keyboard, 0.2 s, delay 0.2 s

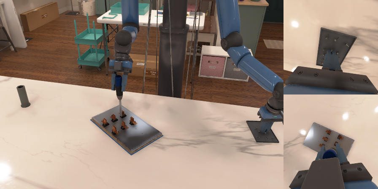R -104 564 983, -10 87 -49, -97 2 24, 35. L 554 726 895, 0 98 18, -100 1 -2, 3. Camera 747, 0 52 85, 100 0 0

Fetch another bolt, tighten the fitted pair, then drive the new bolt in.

R> f1 x35 L> a31 r11 w6 k3 e5 j4 z3
